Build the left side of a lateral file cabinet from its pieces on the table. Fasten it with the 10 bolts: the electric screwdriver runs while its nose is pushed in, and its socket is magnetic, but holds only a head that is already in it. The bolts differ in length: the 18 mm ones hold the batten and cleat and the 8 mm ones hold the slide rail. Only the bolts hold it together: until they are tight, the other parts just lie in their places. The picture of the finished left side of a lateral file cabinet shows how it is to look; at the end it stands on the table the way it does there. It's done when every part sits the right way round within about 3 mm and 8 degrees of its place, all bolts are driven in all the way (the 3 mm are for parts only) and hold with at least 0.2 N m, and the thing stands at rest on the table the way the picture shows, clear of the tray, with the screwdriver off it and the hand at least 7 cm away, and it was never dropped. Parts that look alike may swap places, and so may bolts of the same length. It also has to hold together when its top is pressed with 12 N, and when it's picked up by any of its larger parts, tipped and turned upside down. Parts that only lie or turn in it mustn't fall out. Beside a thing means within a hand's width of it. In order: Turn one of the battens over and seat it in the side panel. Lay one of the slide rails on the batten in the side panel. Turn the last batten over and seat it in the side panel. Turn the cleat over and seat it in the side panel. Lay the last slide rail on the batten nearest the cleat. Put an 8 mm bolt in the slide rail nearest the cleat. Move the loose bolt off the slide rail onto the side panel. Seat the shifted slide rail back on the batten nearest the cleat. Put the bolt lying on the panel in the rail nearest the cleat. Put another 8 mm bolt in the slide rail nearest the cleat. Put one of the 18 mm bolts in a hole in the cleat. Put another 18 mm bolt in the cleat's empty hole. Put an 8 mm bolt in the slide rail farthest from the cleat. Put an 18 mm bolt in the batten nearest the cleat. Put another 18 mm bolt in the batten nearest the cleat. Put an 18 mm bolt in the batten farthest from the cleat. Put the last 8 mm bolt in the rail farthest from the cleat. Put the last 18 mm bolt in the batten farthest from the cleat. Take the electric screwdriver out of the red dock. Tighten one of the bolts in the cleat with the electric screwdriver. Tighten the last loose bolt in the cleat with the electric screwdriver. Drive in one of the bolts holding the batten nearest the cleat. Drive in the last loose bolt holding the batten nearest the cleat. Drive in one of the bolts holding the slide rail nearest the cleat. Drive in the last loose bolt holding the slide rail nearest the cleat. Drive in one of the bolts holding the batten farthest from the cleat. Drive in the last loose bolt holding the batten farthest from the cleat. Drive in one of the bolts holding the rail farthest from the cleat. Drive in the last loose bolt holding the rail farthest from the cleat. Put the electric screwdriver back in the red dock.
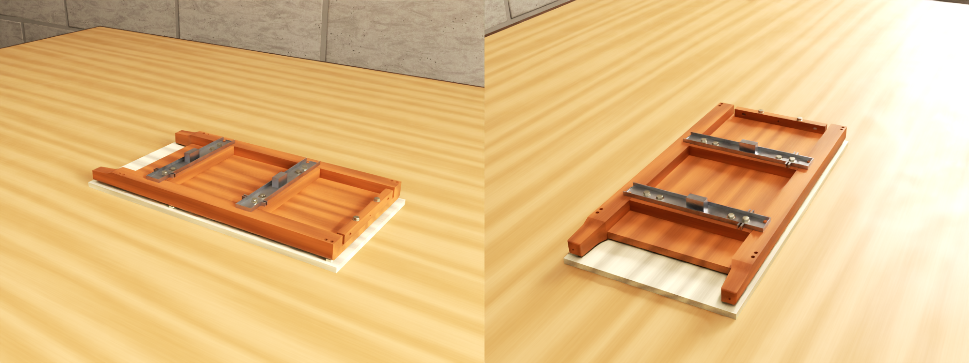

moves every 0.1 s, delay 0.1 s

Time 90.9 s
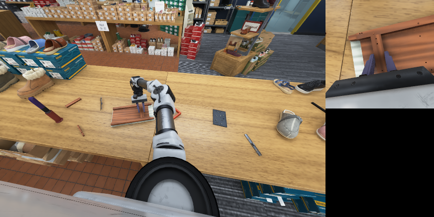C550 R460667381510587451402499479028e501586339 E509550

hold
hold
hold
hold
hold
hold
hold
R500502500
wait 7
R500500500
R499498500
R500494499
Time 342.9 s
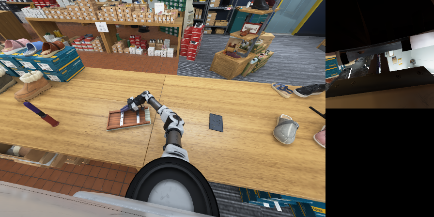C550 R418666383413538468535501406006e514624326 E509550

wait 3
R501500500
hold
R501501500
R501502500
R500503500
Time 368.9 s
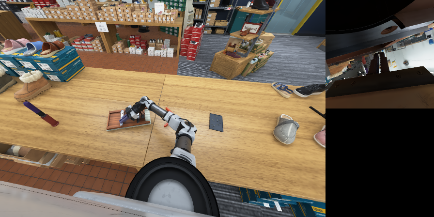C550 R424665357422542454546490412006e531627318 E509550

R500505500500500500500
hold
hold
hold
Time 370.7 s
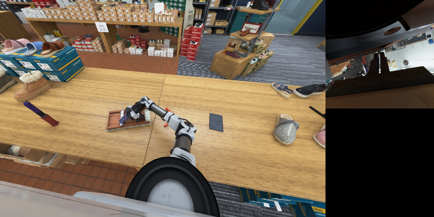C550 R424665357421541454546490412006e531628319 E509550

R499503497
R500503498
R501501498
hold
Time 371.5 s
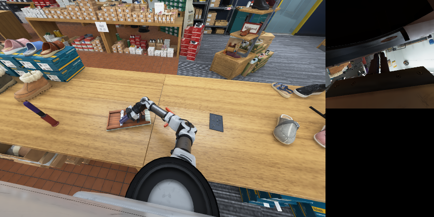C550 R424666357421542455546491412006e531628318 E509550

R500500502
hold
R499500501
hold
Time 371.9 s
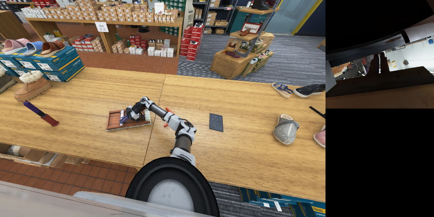C550 R424666357422541454546490412006e531628318 E509550

R500500499
hold
R500501499
hold
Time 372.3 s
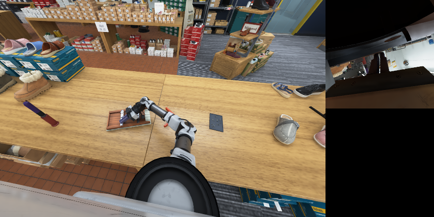C550 R424666357421542454546490412005e531628318 E509550

hold
hold
hold
hold
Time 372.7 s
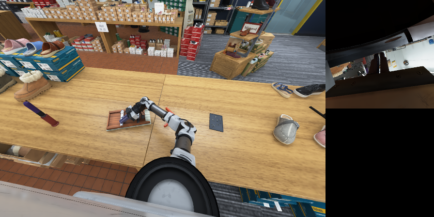C550 R424666357421541454546490412005e531628318 E509550

hold
hold
hold
hold
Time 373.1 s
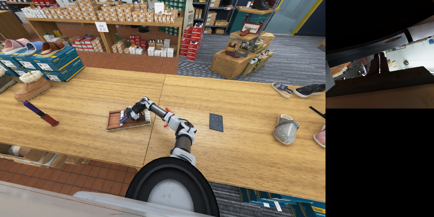C550 R424666357421541454546490412005e531628318 E509550

hold
hold
R500500499
R500498499
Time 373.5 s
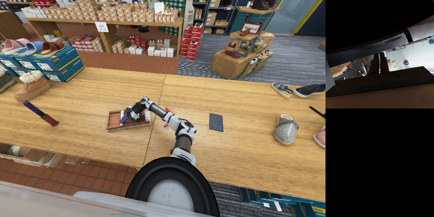C550 R424666357421541454546490412005e531628318 E509550

R500497499
R500496500
R501496500
R501496500
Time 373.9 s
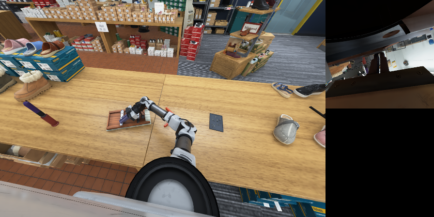C550 R424665357421542454546490412005e531627318 E509550

hold
R500499500
hold
hold
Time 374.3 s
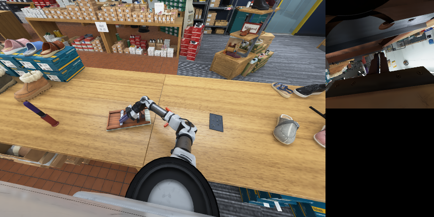C550 R424664357421542454546490412005e531627318 E509550

hold
hold
hold
hold
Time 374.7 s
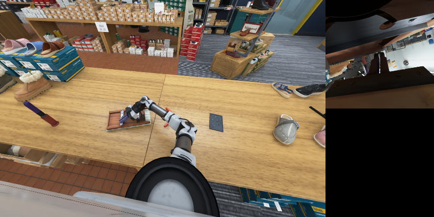C550 R424664357421542454546490412005e531627318 E509550

hold
hold
hold
hold
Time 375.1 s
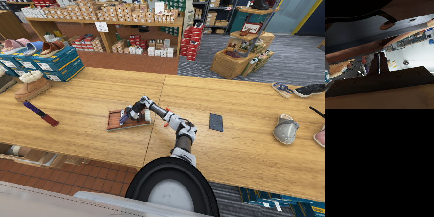C550 R424664357421542454546490412005e531627318 E509550

hold
hold
hold
hold
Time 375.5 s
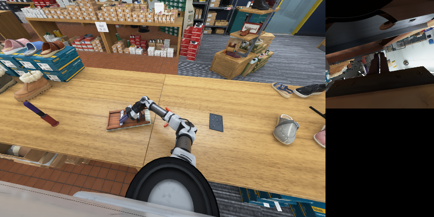C550 R424664357421542454546490412005e531627318 E509550

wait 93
R500496499
R501492499
R507489499499501498500
R516489498497502495500
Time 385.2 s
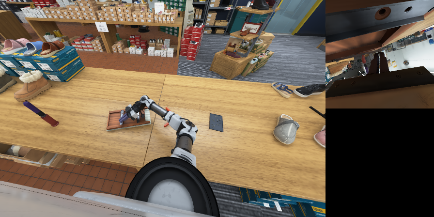C550 R425662357421542455546490412005e532627318 E509550

R531491497494504490500
R544494497492507486500
R553496497490509484500
R557496498490510483500
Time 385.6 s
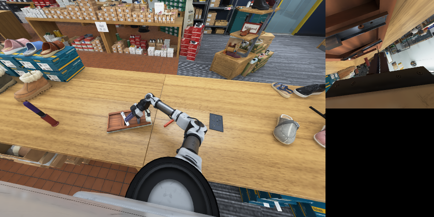C550 R438659356425550457536477410005e542622316 E509550

R558497498491510482500
R558498499491510482500
R557498499492511483500
R557499500492512483500
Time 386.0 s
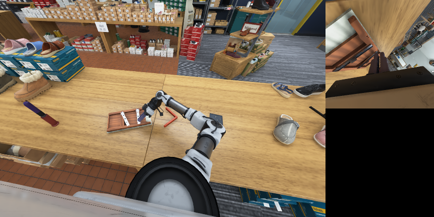C550 R459658356431561461517461410005e558614311 E509550

R557498500493513483500
R558498499493514483500
R558497498493514484500
R557496499493514485500
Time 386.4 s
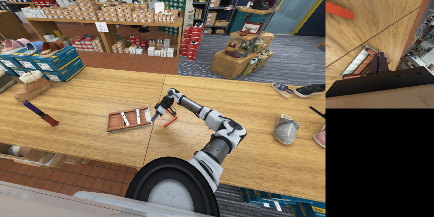C550 R482657356440572466490451414005e571603303 E509550

R557496499494515485500
R557497498495515484500
R557498498496516485500
R557499499496516485500
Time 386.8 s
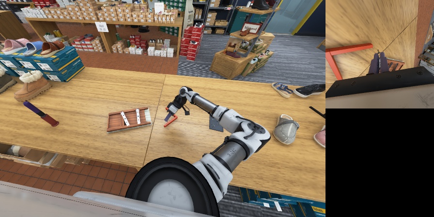C550 R509656355451583472458450425005e580592295 E509550

R558502499497517486500
R558503500497517486500
R557504499498517486500
R556504497498517486500
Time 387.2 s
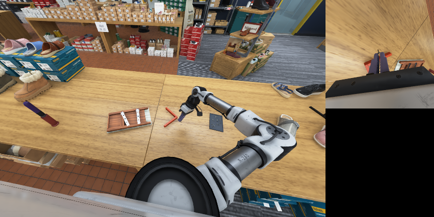C550 R532657354462590479432457441005e586583286 E509550

R556503497499518487500
R557502498499519487500
R557502498500519488500
R556502498501519488500
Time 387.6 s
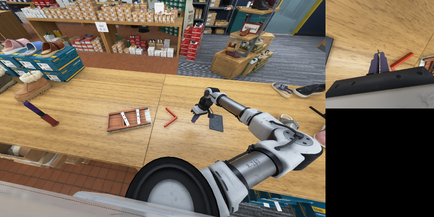C550 R556658354475596485412471462005e589576278 E509550

R556502497502519488500
R556503498502519489500
R556506499502518489500
R554511499503518490500
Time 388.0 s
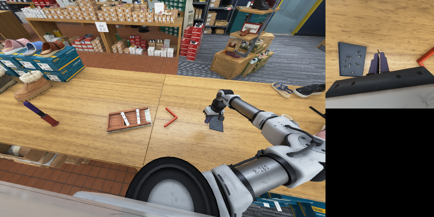C550 R579659352487599492402486487005e591572272 E509550

R549519498504517491500
R544527497504515492500
R534529498503511494500
R523526499502507496500
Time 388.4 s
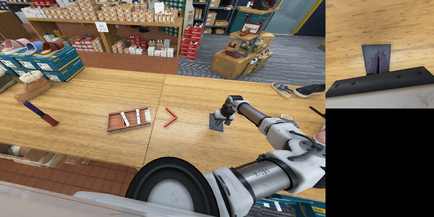C550 R596666352497600498400497507005e592574269 E509550

R512520500501504498500
R505513500
R501507500
R499504500
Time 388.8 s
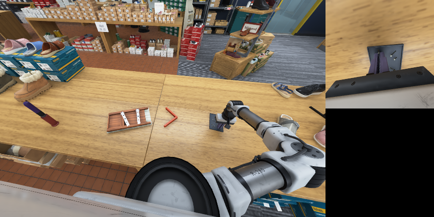C550 R603674351501600500401501515005e591579270 E509550

hold
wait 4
R499502500500500500514
R499502500500500500506
hold
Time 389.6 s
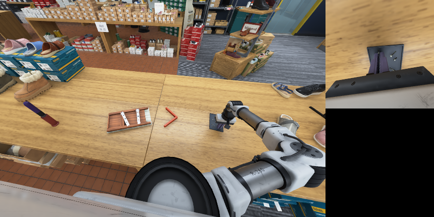C550 R603675352501600500401501515005e592579270 E509550

hold
hold
hold
hold
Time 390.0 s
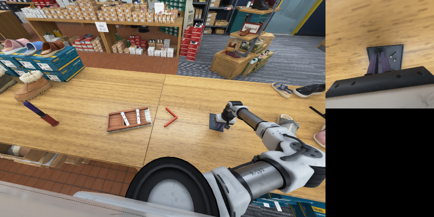C550 R603675351501600500401501514011e591579270 E509550

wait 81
R500498500
R500494500
R497488501
R493481501500499500500
R485474502500498500500
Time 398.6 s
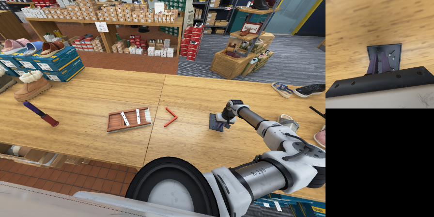C550 R602672352501600500401501514011e592578269 E509550

R476468503500497500511
R465471503500496500500
R457477504500495500500
R451485505500494500500
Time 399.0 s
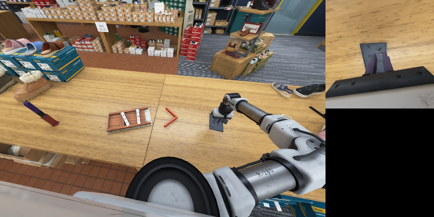C550 R591660353501600500400501510022e592569268 E509550

R447492505500494500500
R445497505500493501500
R443498506499493501500
R444497505499493501500
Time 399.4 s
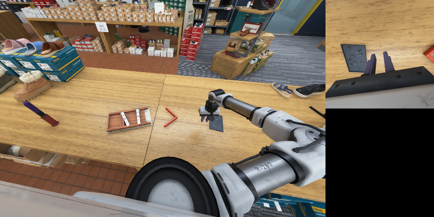C550 R572657354501600501400501502022e590565272 E509550

R444497504500494500500
R445497504500494500500
R445496506500493500500
R445496507500493501500
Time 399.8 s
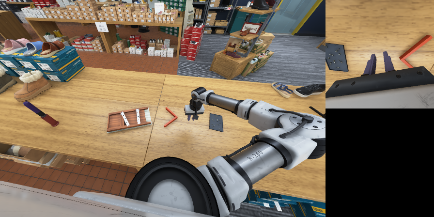C550 R549656356502600500400502493022e586563282 E509550

R444497506500493501500
R444499505500494500500
R444499504500493500500e481506533
R444500505500493500500
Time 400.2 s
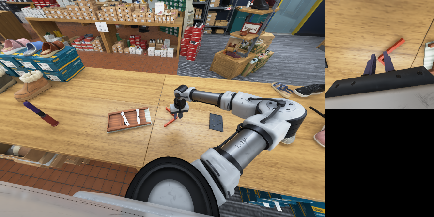C550 R524655359501600500402501482022e580562294 E509550

R443500505500493501500
R443501505500494500500
R444501505500494500500
R445502506500493500500
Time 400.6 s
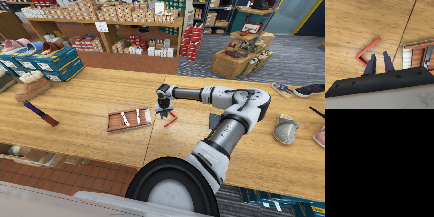C550 R500655361501600500404501473022e570565309 E509550

R446502506500493501500
R445502505500493501500
R445502505500494500500
R444503505500494500500
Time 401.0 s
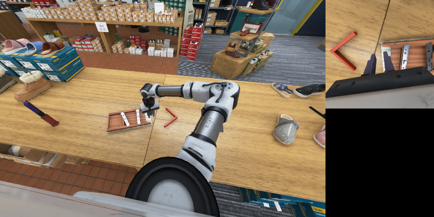C550 R478656363501600500407501463022e556568322 E509550

R445503505500493500500
R445502505501493500500
R445502505501493501500
R445504505500494501500
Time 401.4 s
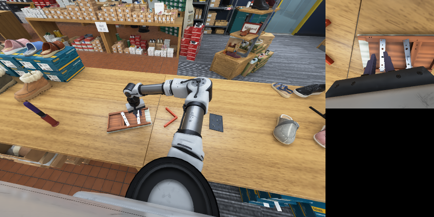C550 R455657366501600501411501455022e537571332 E509550

R448506505500494500500
R454508504500494500500
R464510504501495500500
R477510503
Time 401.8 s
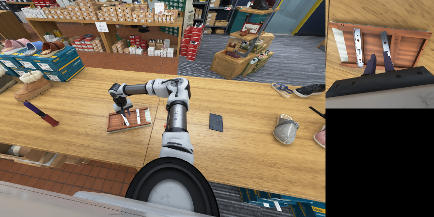C550 R435660367501600500415501447022e518575338 E509550

R488508502
R496505501500500501500
R499502500
hold
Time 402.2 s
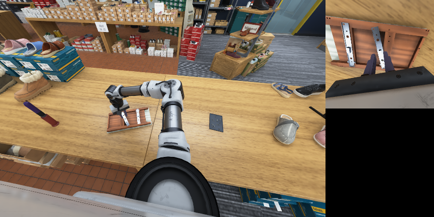C550 R430663368501600501416501446022e511578339 E509550

hold
hold
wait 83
R500500501501502499500
R499500502501506498500
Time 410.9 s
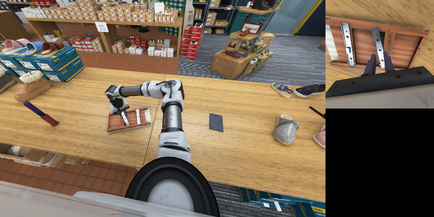C550 R430663368500600501416501446022e512578339 E509550

R498500503503513497500
R498500504505520495500
R498499504507524495500
R497500505508527495496
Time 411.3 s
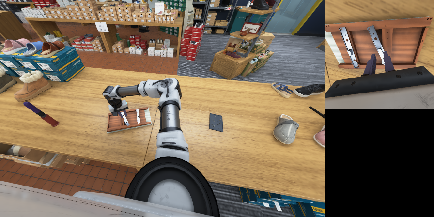C550 R429663369506600505407508465022e508577339 E509550

R497500505509529495500
R497500506510529495500
R498500505511529496506
R498500506512529496500
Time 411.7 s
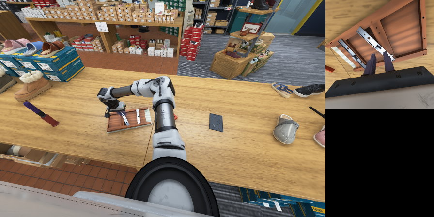C550 R429663372517598514402516506022e501575339 E509550

R498500506513528497500
R497500506513528498500
R497500505514527499500
R498500505515527499500
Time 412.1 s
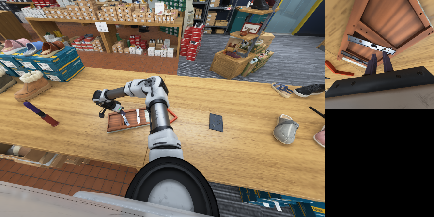C550 R428663374527594522413514548018e493574338 E509550

R498501505514523500500
R498502504511519500500
R499504502508513500500
R499504501505507500500
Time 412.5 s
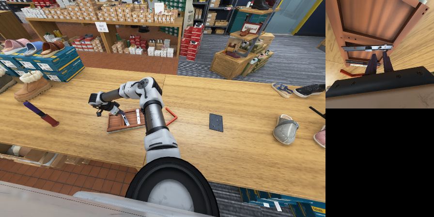C550 R427663376535589528430505571018e487575337 E509550

R500503501502503500500
hold
hold
hold
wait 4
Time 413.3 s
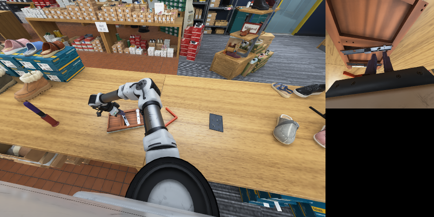C550 R427664376537588530435501576018e485576337 E509550

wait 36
R500503500
R499506500500500501500
R499508499
R500506500
R500505500
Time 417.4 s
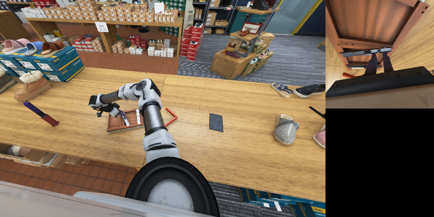C550 R426666376536588530435501576018e485577337 E509550

R500504500
R500503500
R500502500
hold
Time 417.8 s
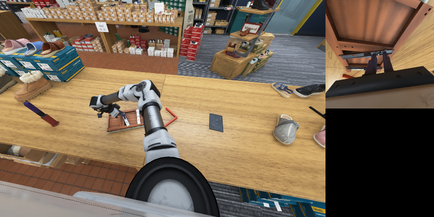C550 R426668376536588530435501576018e484578337 E509550

R500501500
hold
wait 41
R500500500501500500496
hold
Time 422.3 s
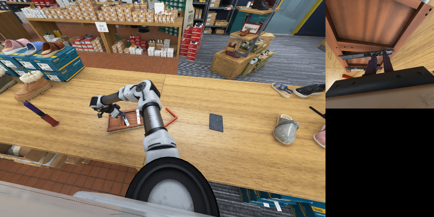C550 R426668376536588530435501576018e484578337 E509550

hold
hold
hold
R500500500500500500496
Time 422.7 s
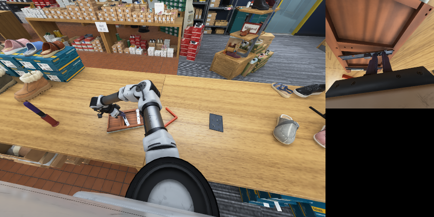C550 R426668376536588531435500576014e484578337 E509550

hold
R500500500500500500497
hold
hold
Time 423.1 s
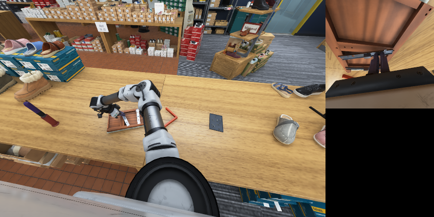C550 R426668376536588531435500576006e484578337 E509550

hold
R500500500500500500497
hold
hold
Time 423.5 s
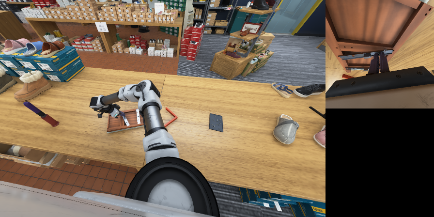C550 R426668376536588531435500576004e484578337 E509550

hold
hold
hold
hold
